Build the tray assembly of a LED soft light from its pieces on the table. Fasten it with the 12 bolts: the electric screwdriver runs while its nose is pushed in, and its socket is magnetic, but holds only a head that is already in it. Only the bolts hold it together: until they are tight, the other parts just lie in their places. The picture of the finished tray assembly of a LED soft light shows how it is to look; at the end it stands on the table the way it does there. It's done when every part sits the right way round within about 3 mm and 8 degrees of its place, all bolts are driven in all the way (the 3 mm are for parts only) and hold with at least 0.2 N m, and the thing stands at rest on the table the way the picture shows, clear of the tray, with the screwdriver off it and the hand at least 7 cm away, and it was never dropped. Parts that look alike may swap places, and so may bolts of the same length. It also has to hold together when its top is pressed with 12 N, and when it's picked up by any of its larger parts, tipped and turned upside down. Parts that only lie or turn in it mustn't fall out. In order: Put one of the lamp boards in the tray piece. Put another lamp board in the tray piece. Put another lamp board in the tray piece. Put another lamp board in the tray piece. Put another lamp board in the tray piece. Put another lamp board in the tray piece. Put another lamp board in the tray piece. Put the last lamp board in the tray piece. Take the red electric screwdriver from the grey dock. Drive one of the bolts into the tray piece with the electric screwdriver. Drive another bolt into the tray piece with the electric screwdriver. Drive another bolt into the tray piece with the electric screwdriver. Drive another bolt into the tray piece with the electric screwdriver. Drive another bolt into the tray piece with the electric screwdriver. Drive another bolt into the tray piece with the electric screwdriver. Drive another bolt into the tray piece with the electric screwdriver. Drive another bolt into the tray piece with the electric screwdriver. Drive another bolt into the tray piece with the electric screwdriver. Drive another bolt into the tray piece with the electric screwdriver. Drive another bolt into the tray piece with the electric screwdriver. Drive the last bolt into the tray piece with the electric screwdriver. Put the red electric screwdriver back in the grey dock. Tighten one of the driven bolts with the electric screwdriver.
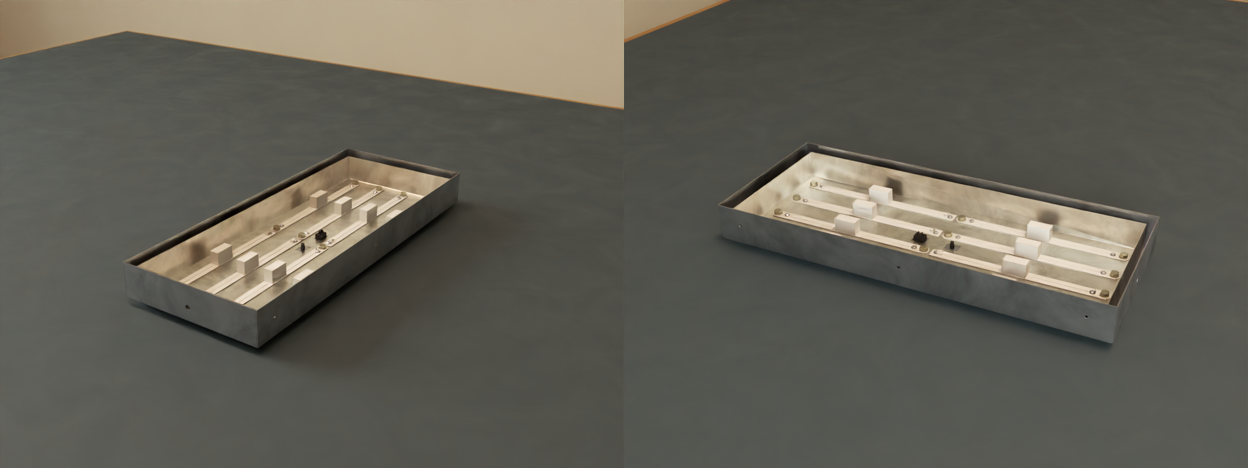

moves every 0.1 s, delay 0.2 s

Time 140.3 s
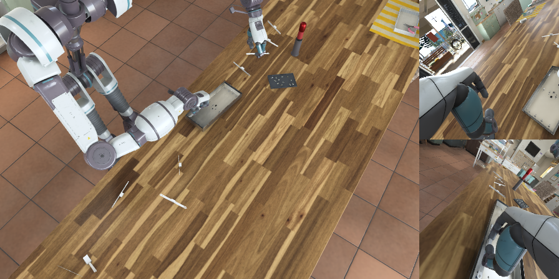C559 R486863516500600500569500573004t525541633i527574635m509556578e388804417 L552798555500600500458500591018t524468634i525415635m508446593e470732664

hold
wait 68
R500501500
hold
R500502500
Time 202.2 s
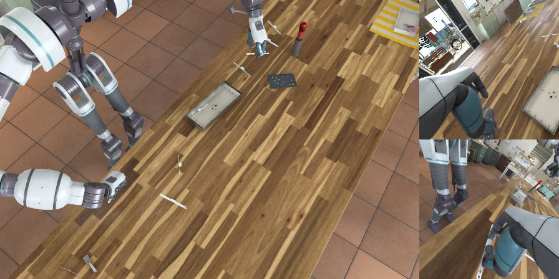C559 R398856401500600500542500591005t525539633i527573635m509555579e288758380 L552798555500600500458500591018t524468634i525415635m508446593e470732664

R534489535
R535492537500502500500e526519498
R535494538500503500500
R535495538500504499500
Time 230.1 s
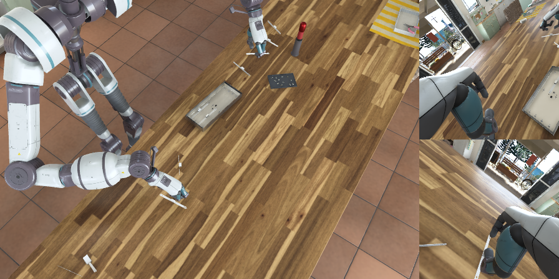C559 R459854394500600500589500454017t524532633i526584635m509555593e321801396 L552797555500600500458500591018t524468634i525415635m508446593e470731664

R499505497
R500502499
hold
hold
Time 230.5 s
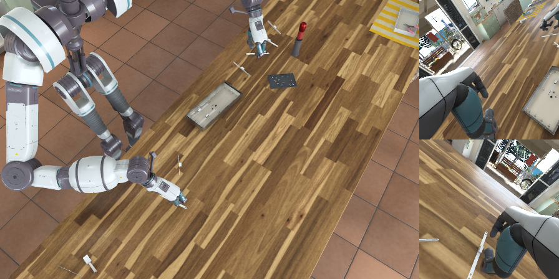C559 R458856390500600500589500454017t524532633i526584635m509555593e319800395 L552798555500600500458500591018t524468634i525415635m508446593e470732664

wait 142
R500501500499501501500
R500502500497501502500
R501505501493500504500
R502509501488500506500
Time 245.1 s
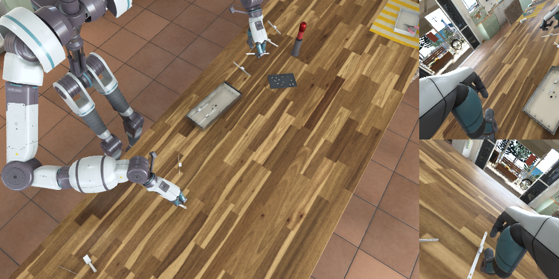C559 R457856390500600499589500454017t524532633i526584635m509555593e319800395 L552798555500600500458500591018t524468634i525415635m508446593e470732664

R502512501486500508500
R501513502485500509500
R501513502486500507500
R501514502490500505500
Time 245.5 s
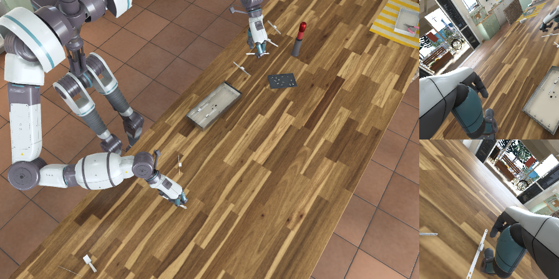C559 R458859390492599485588500453017t524532633i526584635m509555593e324803397 L552798555500600500458500591018t524468634i525415635m508446593e470732664

R500513500494500503500
R500511500497500502500
R500509501
R500506500
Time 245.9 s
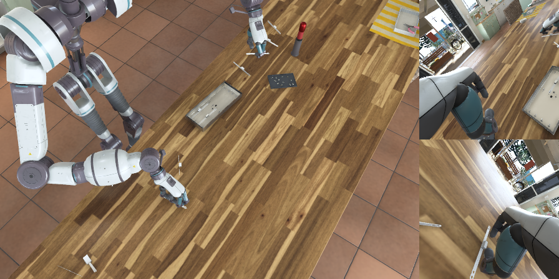C559 R458865390485595471588500453017t524532633i526584635m509555593e329806399 L552798555500600500458500591018t524468634i525415635m508446593e470732664

hold
hold
hold
hold
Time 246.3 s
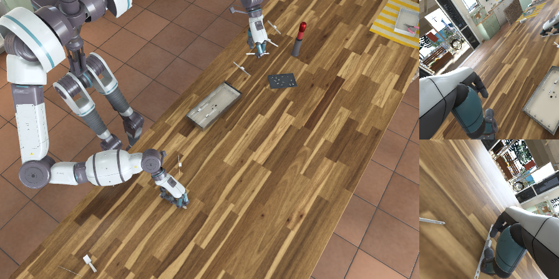C559 R458867390484594470588500453017t524532633i526584635m509555593e329807400 L552798555500600500458500591018t524468634i525415635m508446593e470732664

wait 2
R500502500
R500503500
R500504500
R500504500t500502500i500499501
R499504500t500505500i500496501
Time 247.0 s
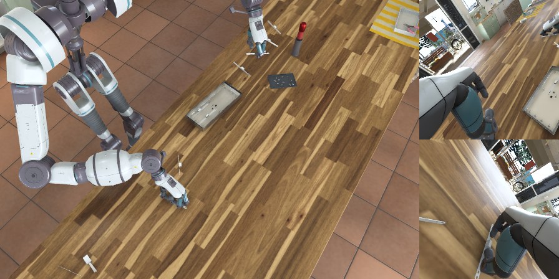C559 R458868390484594470588500453017t524532633i526584634m509555593e329807400 L552798555500600500458500591018t524468634i525415635m508446593e470732664

hold
hold
Rt500498500i500501501
Rt500499499i500500501m500500499
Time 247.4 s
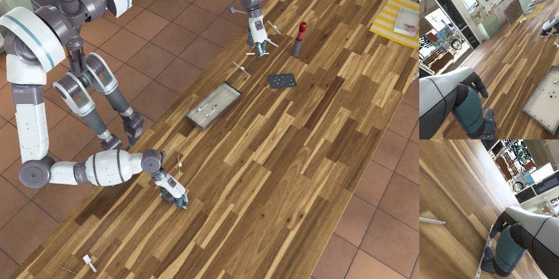C559 R458868390485594470588500453012t524535633i526581634m509555593e329807400 L552798555500600500458500591018t524468634i525415635m508446593e470732664

Rt500501499i500498500m500499496
Rt500503499i500497500
Rt500502500i500498500m500500496
Rt500502500i500498501m500500496
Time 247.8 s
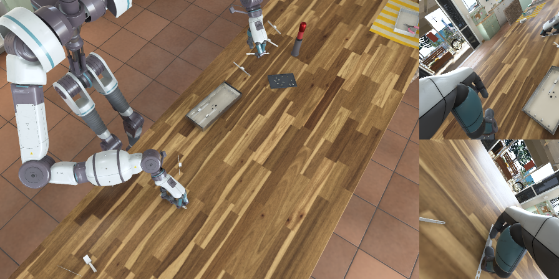C559 R458868390485594470588500453011t524535632i526580634m509554591e329807400 L552798555500600500458500591018t524468634i525415635m508446593e470732664

Ri500499501m500500496
Rt500503500i500498501m500500496
Ri500498500m500500496
R500503500t500503499m500500496
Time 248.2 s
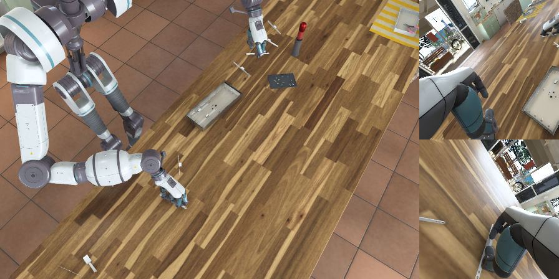C559 R458868390484594470588500453009t524537633i526578633m509554586e329807400 L552798555500600500458500591018t524468634i525415635m508446593e470732664

Ri500498500m500500496
Rm500501497
Rt501503500m500501498
Ri500499501m500501498
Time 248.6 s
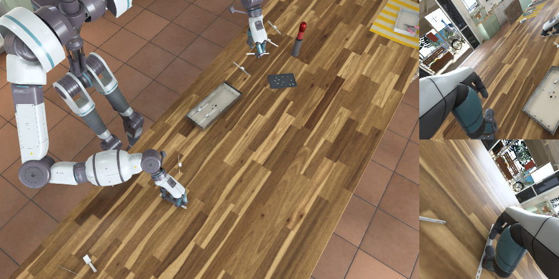C559 R457868390484594470588500453007t524538632i527576633m509554581e329807400 L552798555500600500458500591018t524468634i525415635m508446593e470732664

Ri500499501m500501499
Rt501504500
Ri500499500
hold
Rt500504499i500498500
hold
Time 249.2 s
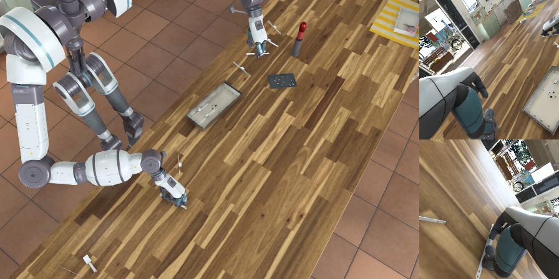C559 R457868390484594470588500453006t524539633i527575633m509556579e329807400 L552797555500600500458500591018t524468634i525415635m508446593e470732664

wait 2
R500501500
R500499500
R500493500
R500486500
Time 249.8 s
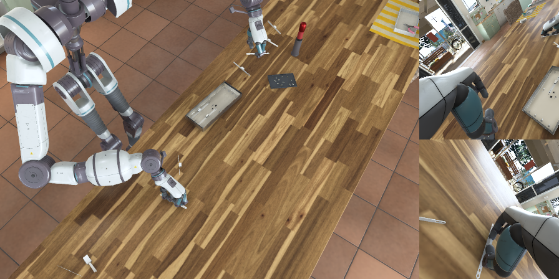C559 R457868390484594470588500453005t524540633i527575633m509556579e329807400 L552798555500600500458500591018t524468634i525415635m508446593e470732664

R500478500t501503499i501497499
R499474501
R499478501
R500486500
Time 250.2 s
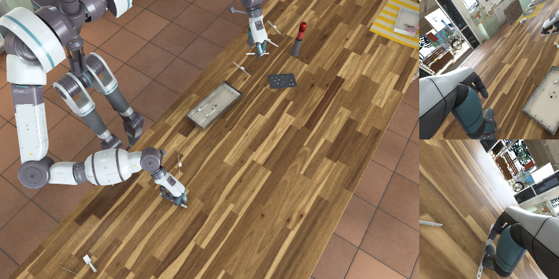C559 R457863390484594470588500453005t524540633i527575634m509556579e329806399 L552797555500600500458500591018t524468634i525415635m508446593e470731664

R500494500
hold
hold
hold
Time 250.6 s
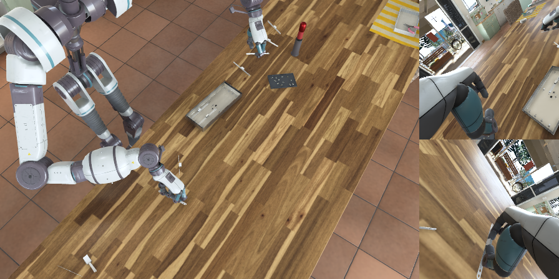C559 R457856390484594470588500453005t524540633i527574634m509556579e329805398 L552798555500600500458500591018t524468634i525415635m508446593e470732664

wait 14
Ri500497499
hold
hold
hold
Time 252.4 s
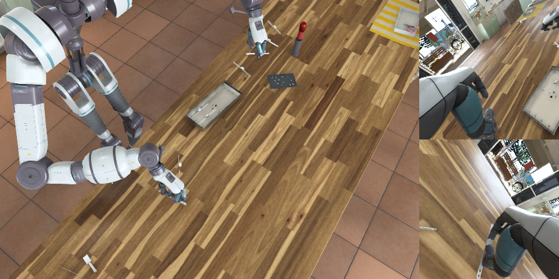C559 R457856390484594470588500453005t524540633i527574634m509556579e329805398 L552798555500600500458500591018t524468634i525415635m508446593e470732664

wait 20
Rt501503500
hold
Ri500496499
Rt500504499
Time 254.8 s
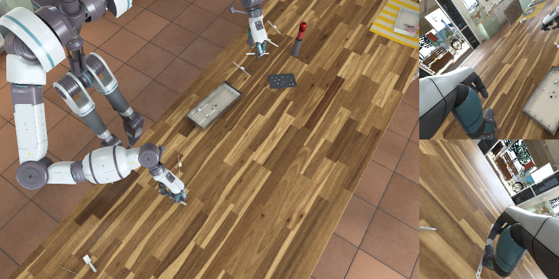C559 R457856390484594470588500453005t524540633i527574634m509556579e329805398 L552798555500600500458500591018t524468634i525415635m508446593e470732664

hold
hold
hold
hold
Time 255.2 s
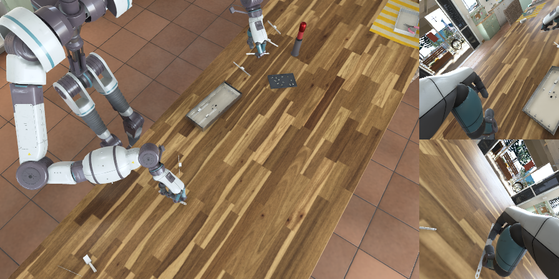C559 R457856390484594470588500453005t524540634i527574634m509556579e329805398 L552798555500600500458500591018t524468634i525415635m508446593e470732664

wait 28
R501499500
R502494503
R504489509
R509486522499498500500e512501501
R514486535499496501500
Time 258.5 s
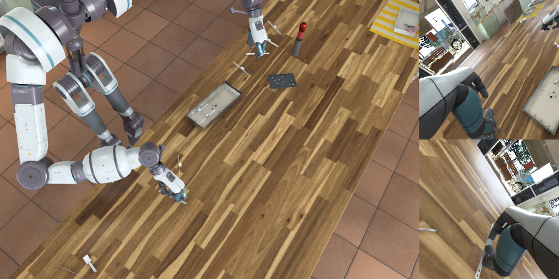C559 R458854391484594470588500453004t524540634i527574634m509556579e329805398 L552798555500600500458500591018t524468634i525415635m508446593e470732664

R518488545500492501500
R521491549500489500500
R520494550500485500500e519505506
R519495551500481500500
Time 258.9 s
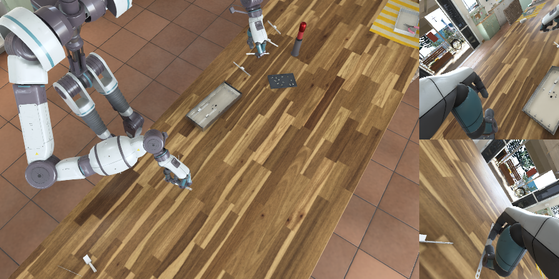C559 R464849406486594468592500461004t524540634i527574634m509556579e336806400 L552798555500600500458500591018t524468634i525415635m508446593e470732664

R519497549500479500500
R520500550501478500500
R520500549501478500500e518500502
R520499550501478500500
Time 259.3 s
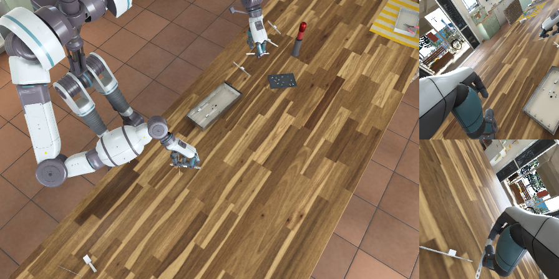C559 R472847427495593465599500487004t524540634i527574634m509556579e344808402 L552798555500600500458500591018t524468634i525415635m508446593e470732664

R520499550501478500500
R520500551501478500500
R520501550501478500500e525497505
R519502550501477500500
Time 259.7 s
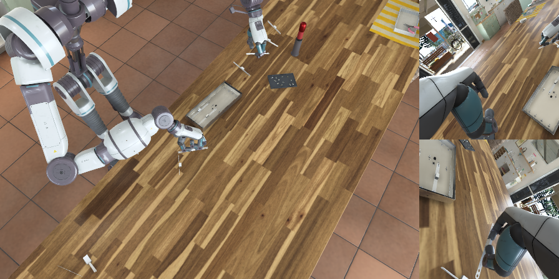C559 R481847448506594465598500519004t524540634i527574634m509556579e353809404 L552798555500600500458500591018t524468634i525415635m508446593e470732664

R519503549501477500500
R518505549501478500500
R518504549502479500500
R519505549502481500500e532495511
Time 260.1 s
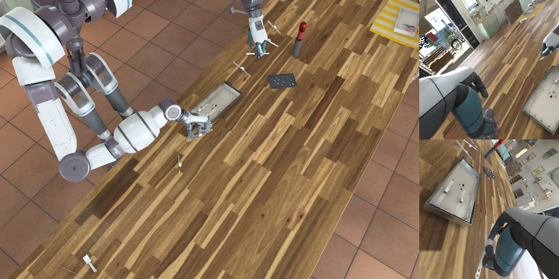C559 R489848469517593468587501549004t524540634i527574634m509556579e364808407 L552798555500600500458500591018t524468634i525415635m508446593e470732664

R519507549501484500500
R519510547501488500500
R516516543501492500500
R513521534501496499500
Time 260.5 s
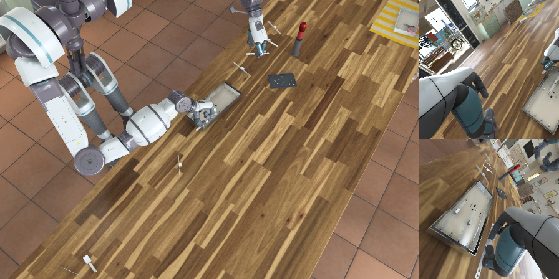C559 R497850490524594474572501569004t524540634i527574634m509556579e378807413 L552798555500600500458500591018t524468634i525415635m508446593e470732664

R507525520
R502525506
R500520500
R499512499
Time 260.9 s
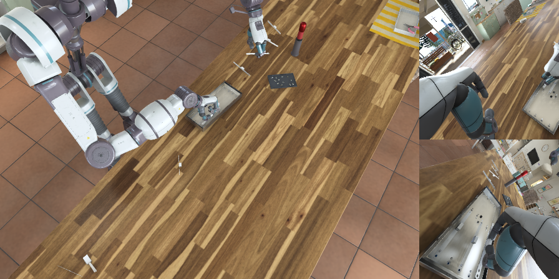C559 R502859502525594476568500573004t524540634i527574634m509556579e385810423 L552798555500600500458500591018t524468634i525415635m508446593e470732664

R500506500
R500502500
hold
hold
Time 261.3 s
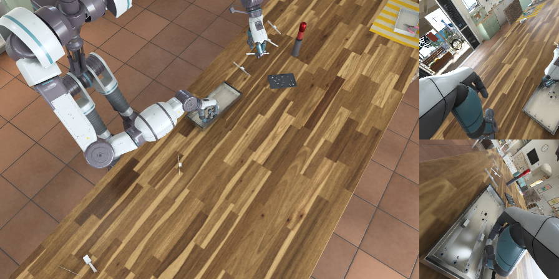C559 R502864502526594476568500573004t524540634i527574634m509556579e383812424 L552798555500600500458500591018t524468634i525415635m508446593e470732664

hold
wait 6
Rt501504498
hold
hold
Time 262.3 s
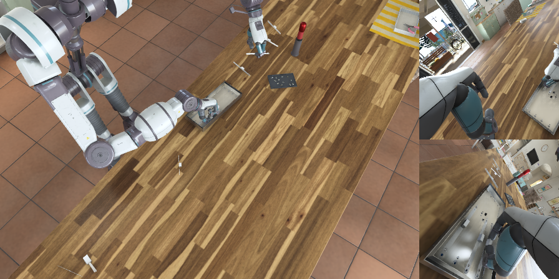C559 R502864502526594476568500573004t524540634i527574634m509556579e383812424 L552798555500600500458500591018t524468634i525415635m508446593e470732664

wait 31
Rt500504499
Ri501496498
hold
hold
